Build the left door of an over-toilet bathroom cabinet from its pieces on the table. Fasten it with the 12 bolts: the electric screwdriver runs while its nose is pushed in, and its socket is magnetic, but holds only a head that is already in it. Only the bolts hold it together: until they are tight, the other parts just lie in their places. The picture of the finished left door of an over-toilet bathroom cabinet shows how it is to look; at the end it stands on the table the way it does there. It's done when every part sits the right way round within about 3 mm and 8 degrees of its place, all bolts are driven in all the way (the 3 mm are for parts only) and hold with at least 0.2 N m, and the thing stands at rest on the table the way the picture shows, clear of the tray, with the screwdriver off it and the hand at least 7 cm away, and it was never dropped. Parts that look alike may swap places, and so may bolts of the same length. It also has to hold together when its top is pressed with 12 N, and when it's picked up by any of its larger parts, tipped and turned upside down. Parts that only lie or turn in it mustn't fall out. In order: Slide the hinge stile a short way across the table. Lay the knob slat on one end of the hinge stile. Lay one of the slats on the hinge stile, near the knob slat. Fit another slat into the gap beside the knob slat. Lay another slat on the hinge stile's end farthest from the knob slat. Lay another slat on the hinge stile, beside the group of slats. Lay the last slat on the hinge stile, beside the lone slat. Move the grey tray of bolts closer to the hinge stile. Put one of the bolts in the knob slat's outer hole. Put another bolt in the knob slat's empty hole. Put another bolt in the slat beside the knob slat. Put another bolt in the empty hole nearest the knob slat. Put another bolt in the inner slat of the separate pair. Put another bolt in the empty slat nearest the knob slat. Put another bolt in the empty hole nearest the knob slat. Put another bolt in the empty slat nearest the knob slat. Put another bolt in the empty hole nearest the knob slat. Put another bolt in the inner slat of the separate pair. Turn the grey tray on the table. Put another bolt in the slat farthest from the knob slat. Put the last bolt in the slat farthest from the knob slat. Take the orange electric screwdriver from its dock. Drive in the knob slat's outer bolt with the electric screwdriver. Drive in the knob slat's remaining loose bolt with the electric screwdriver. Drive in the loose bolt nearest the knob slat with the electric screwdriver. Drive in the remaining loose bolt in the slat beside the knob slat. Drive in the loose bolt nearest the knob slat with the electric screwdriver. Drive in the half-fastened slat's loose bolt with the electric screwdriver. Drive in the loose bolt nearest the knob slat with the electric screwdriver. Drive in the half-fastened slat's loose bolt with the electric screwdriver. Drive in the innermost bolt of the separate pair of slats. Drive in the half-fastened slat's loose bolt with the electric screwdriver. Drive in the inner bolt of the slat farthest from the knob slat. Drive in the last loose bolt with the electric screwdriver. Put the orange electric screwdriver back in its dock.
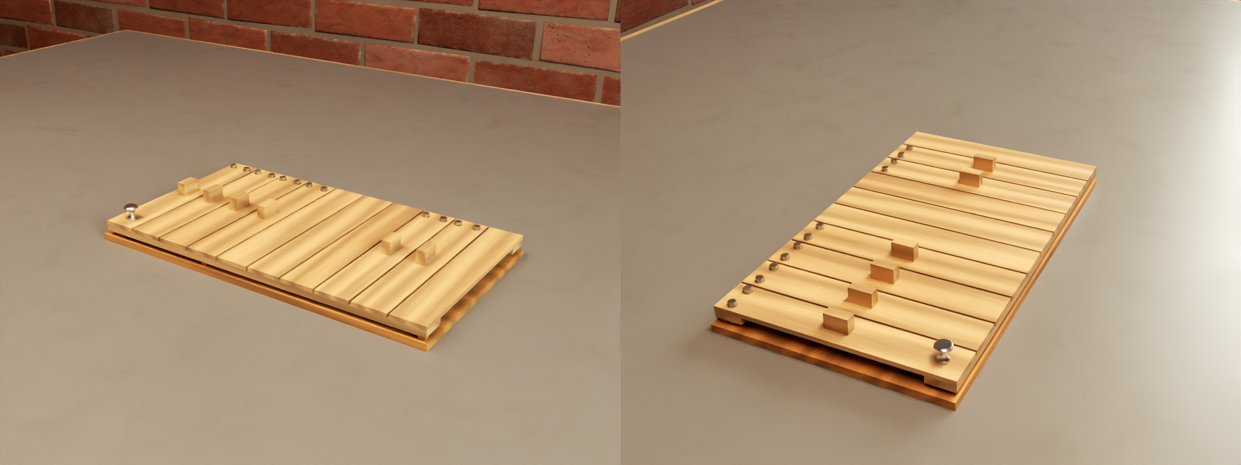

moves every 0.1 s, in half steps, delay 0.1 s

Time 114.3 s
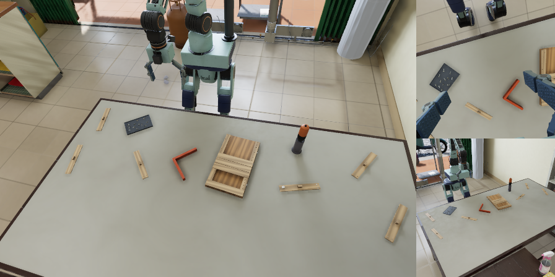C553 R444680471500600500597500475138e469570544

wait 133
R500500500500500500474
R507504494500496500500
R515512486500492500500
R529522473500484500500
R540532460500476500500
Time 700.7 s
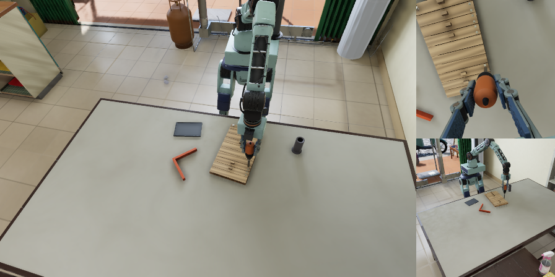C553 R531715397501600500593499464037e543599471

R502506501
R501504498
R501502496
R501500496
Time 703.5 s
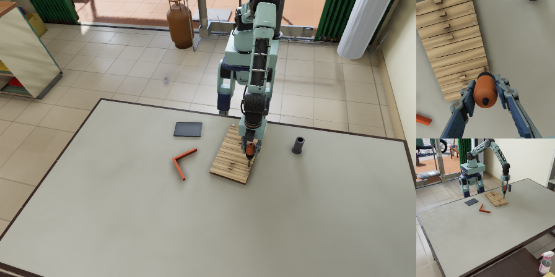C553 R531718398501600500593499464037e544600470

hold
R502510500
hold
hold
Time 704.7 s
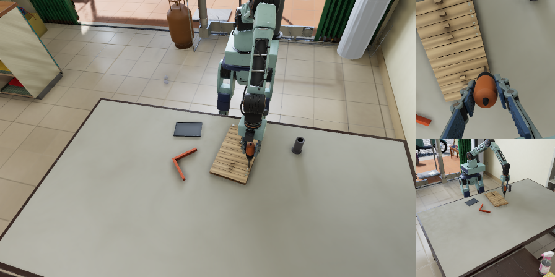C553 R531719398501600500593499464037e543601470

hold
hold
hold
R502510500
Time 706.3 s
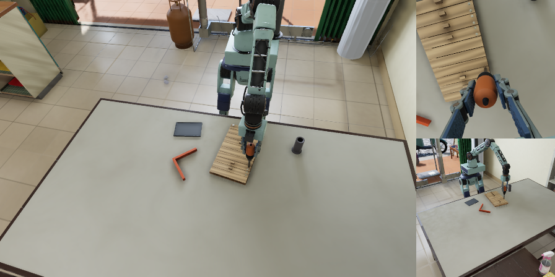C553 R531719398501600500593499464037e543601470

R502510500
hold
hold
hold
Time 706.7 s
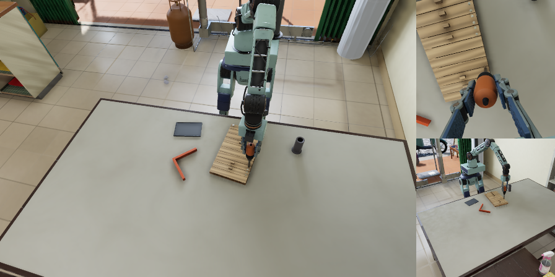C553 R531719398501600500593499464037e543601470

hold
hold
hold
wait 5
R504508499500500500500
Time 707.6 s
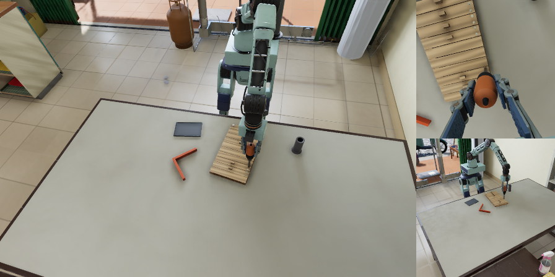C553 R531719398501600500593499464037e544601470

R507500496501500504500
R515498494502500510500
R524502490506500515500
R532506488509500521500
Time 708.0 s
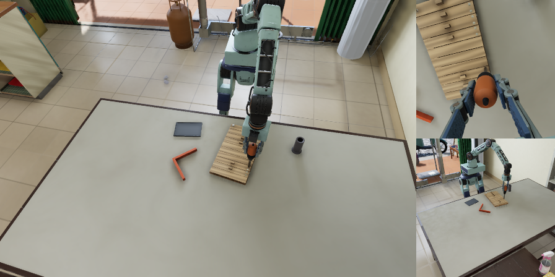C553 R534718397492600503593508464037e550603469

R536510486509500522500
R536510487509500522500
R534512488509500522500
R531512491507500521500
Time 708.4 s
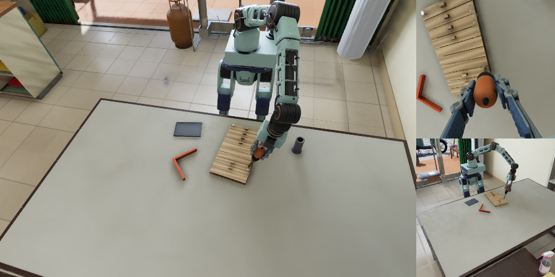C553 R540719395474596511590528465037e559612466

R527512492506500517500
R519510494505500511500
R511504495503500505500
R503496497500500498500
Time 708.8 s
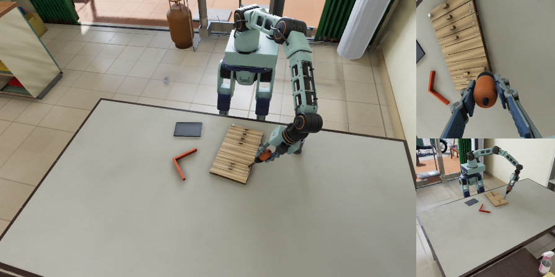C553 R545721393460590516584543467037e567625463

R496488499498500490500
R490482500496500491500
R490484500497500495500
R490486500496500493500
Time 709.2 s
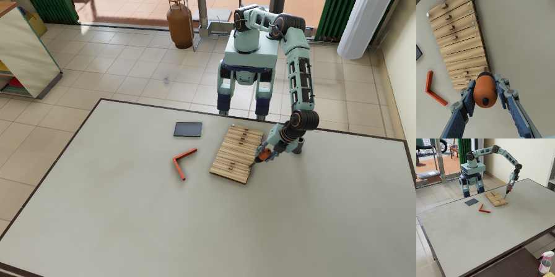C553 R544719393465593514587537466037e565622463

R481486498495502487500
R467482498491502479500
R454482498489502470500
R451484499488502468500
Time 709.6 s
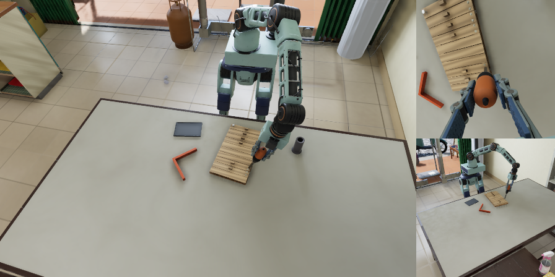C553 R539716392477597509590524464037e560614465

R452490499487500470500
R465496498488500476500
R477494497492502485500
R487494499496500493500
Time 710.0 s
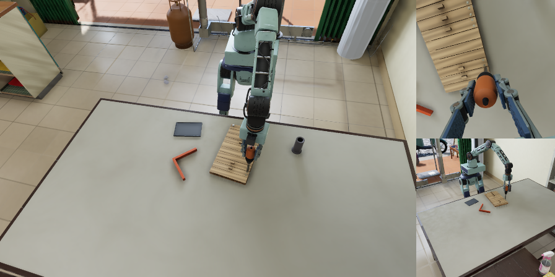C553 R529715392499600500592501462037e543604468

hold
hold
hold
hold
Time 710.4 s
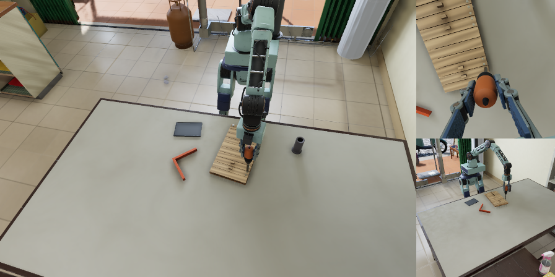C553 R529714392500600499593500462037e542603468

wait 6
R502500508
R505504519
R505506519
R502508510
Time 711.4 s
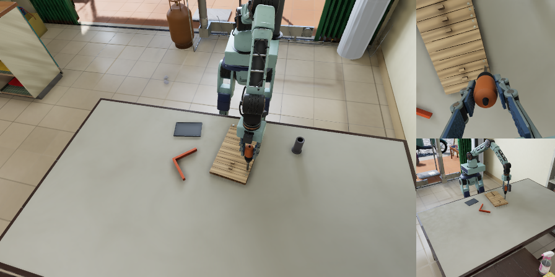C553 R530716394500600499593499462037e543601469

R501508504502500500500
R502504501
R503500503
R507500503
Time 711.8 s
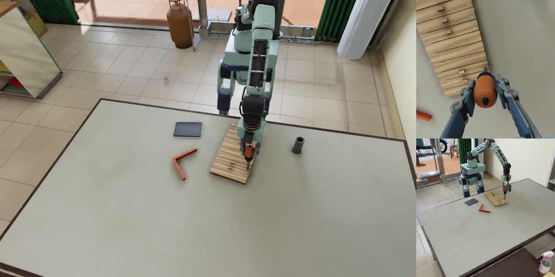C553 R530717395500600499593500462037e542602469

R502500501
R498502500
R496502499
hold
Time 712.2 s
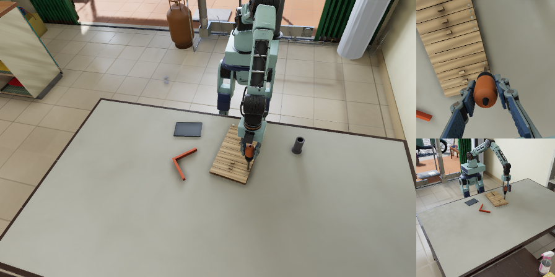C553 R530717395500600499593500462037e543602469

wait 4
R500500500
R500504500
R500506500
R499508502
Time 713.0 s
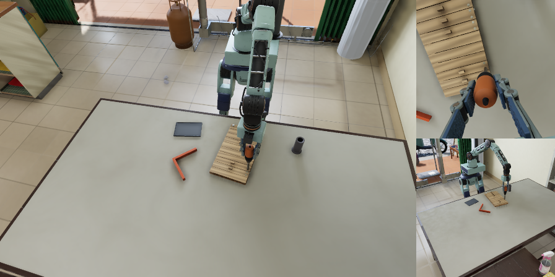C553 R530717395500600499593499462037e542602469

R498508500
R500508500
R500508500
R500508502
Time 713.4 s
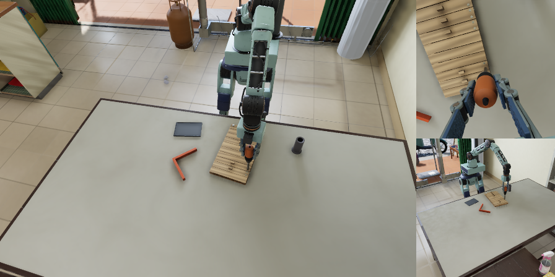C553 R530718395501600499593499462037e542603469

R500510502
hold
hold
hold
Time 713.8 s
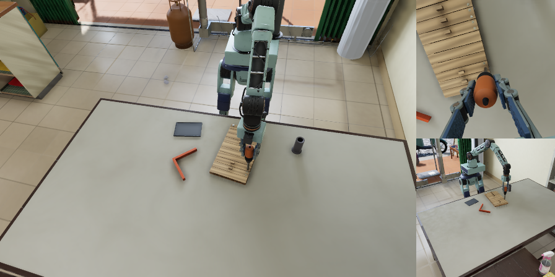C553 R530718395500600499593499462037e542603469

hold
R498510500
hold
hold
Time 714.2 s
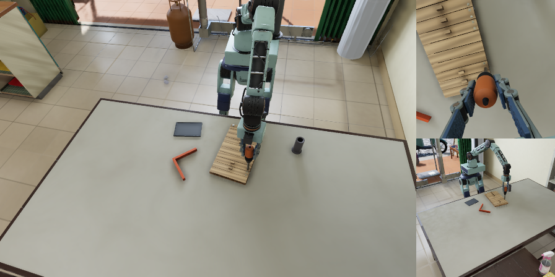C553 R530718395500600499593499462037e542603468

R500510500
hold
hold
hold
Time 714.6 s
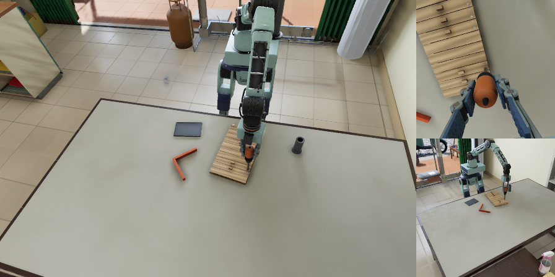C553 R530718395501600499593499462037e542603468

R500510502
hold
hold
hold
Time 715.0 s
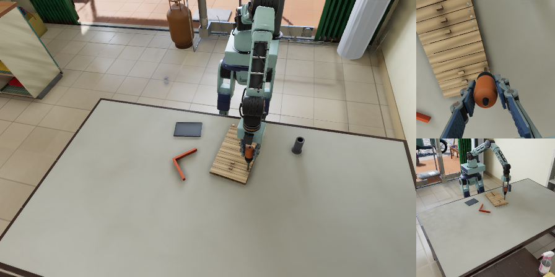C553 R530718395500600499593499462037e542603468

R500510500
hold
hold
hold
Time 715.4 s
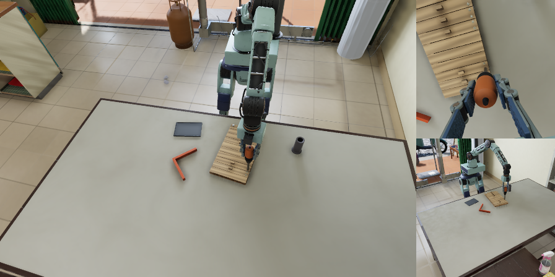C553 R530719395500600499593499462037e542603468

hold
R498510500
hold
R500510502
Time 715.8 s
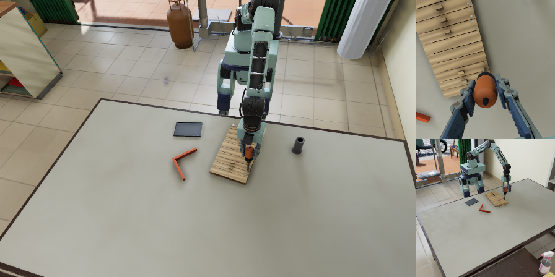C553 R530719395500600499593499463037e542603468

R500510502
hold
R500510500
hold
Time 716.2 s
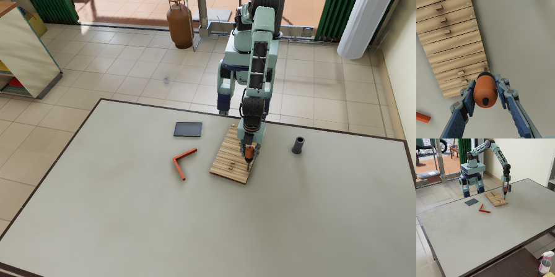C553 R530719395500600499593499462037e542603468

hold
hold
hold
R500512500
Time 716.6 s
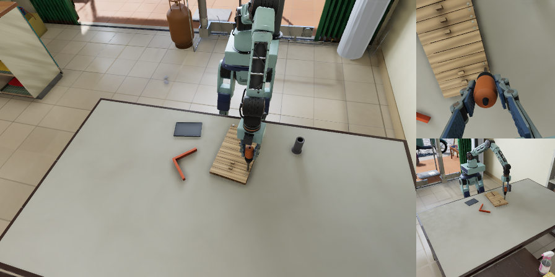C553 R530719395500600499593499462037e542603468

hold
hold
R499510502
hold
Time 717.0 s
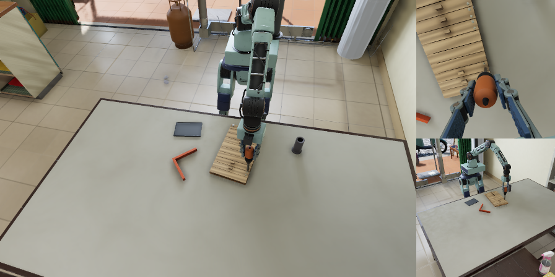C553 R530719395500600499593499462037e542603468

hold
R500510500
hold
hold
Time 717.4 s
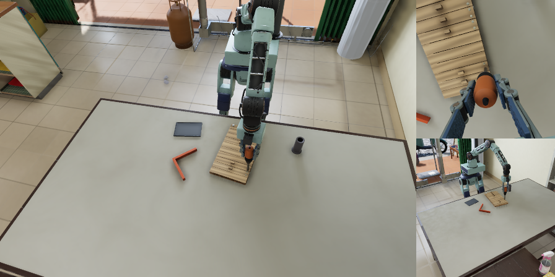C553 R530719395501600499593499462037e542603468

hold
hold
R499510502500502500500
hold
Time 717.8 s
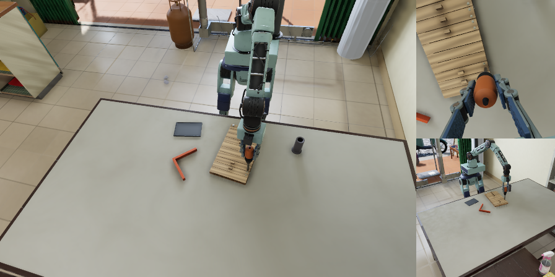C553 R530719395500600499593499463037e542603468

hold
R500510500
hold
hold
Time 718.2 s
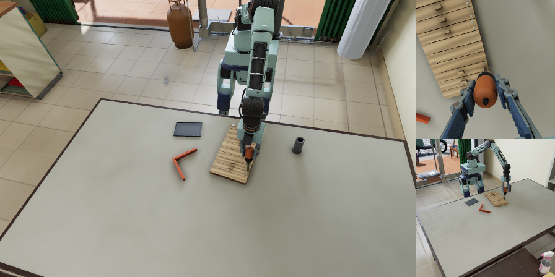C553 R530719395501600499593499462037e542603468

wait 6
R502506500502500501500
R507498496503500505500
R517496494505500513500
R528502489506500519500
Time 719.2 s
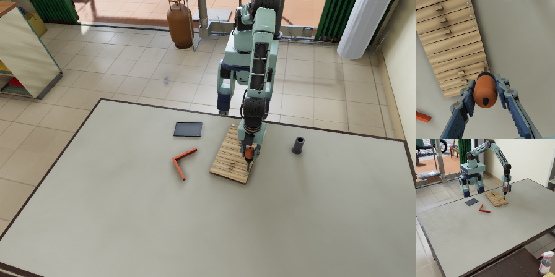C553 R531718394497600501593503462037e546605467

R534506486509500522500
R534508486509500522500
R532510488509500522500
R530512489509500522500
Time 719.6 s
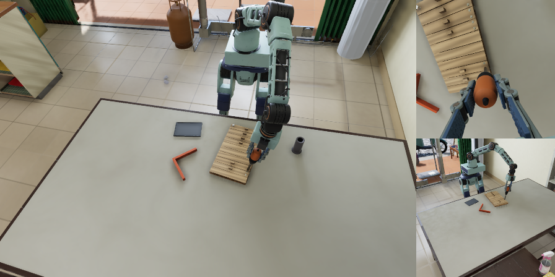C553 R537719392480598508590521463037e555613465

R526512490509500521500
R525512492506500519500
R518508496505500511500
R512502497503500505500
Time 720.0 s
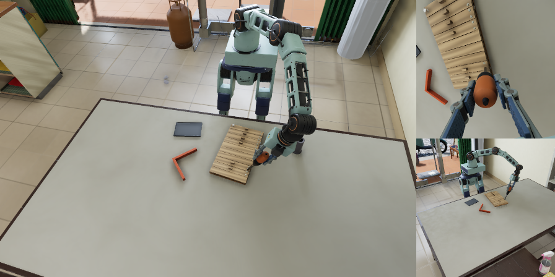C553 R543721389462591515584541465037e565630461

R502494500499500496500
R494484501498500490500
R488480503498500490500
R490484502499500494500
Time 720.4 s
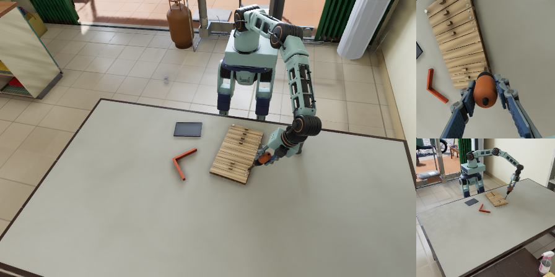C553 R543720389463592515585540465037e564628461

R488488501496500493500
R480484501492500485500
R463482500490500476500
R453482501488500468500
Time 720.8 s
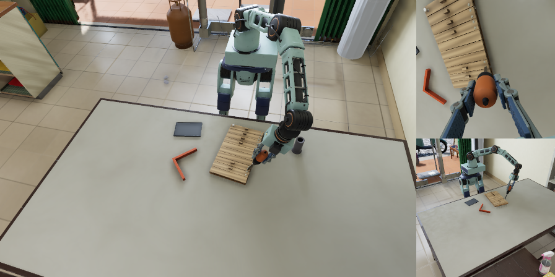C553 R539717389473596511589529464037e557616464

R451488501488502468500
R455490502489502472500
R467494501491500478500
R480494501494500485500
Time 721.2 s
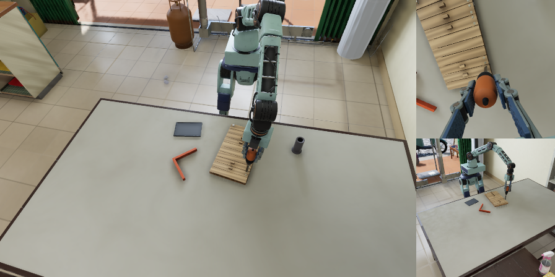C553 R530715390494600503592507462037e545608466

R490496500496500493500
hold
R500498500
hold
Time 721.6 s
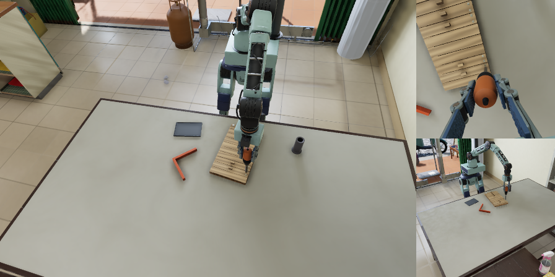C553 R527714390501600500592499462037e540605467

hold
hold
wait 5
R501498504
R504504509
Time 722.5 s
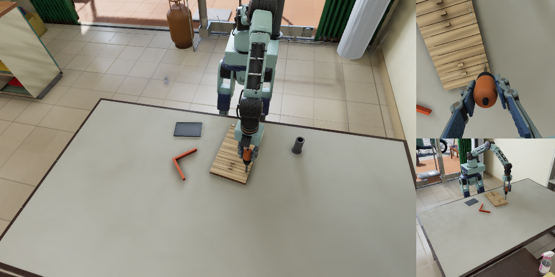C553 R527714390501600500592499462037e540606467

R507508513
R506508509
R502506501
R500506498
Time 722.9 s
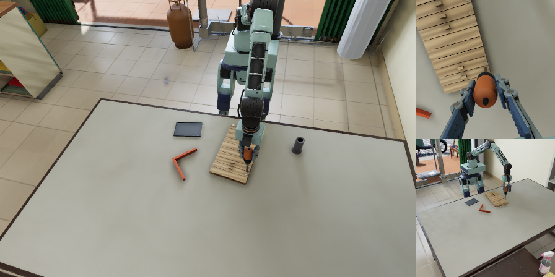C553 R528717391501600500592499462037e541605467

R500504500
hold
hold
hold
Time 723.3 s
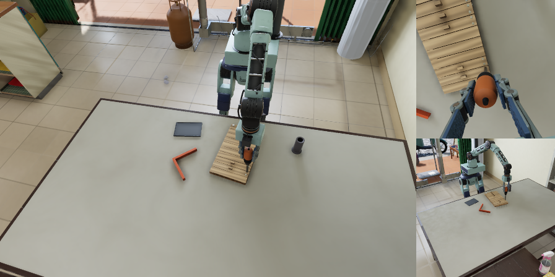C553 R528717391501600499592499462037e541605467

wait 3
R500506500
R500508500
R500508500
R500508500
hold
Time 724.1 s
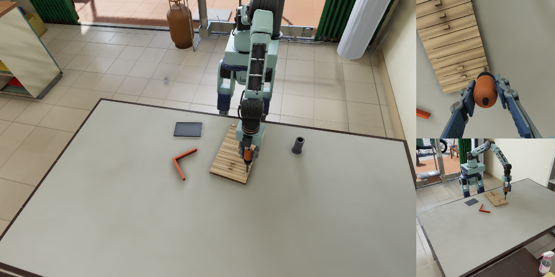C553 R528717391501600500592499462037e541605467

R500508500
R500510500
R500508500
hold
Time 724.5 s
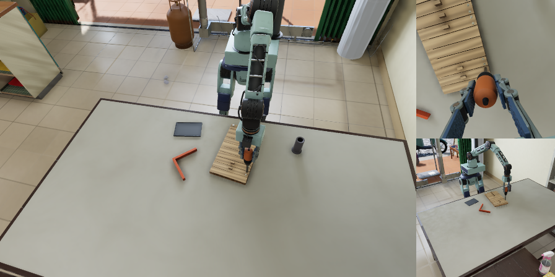C553 R528718391500600500592500462037e541606466

hold
hold
hold
Re487500499
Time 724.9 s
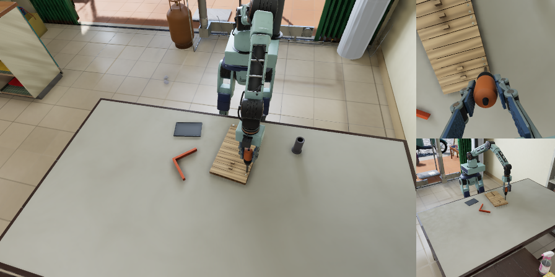C553 R528718391501600500592499462037e541606466

hold
R500508500
hold
R500508500
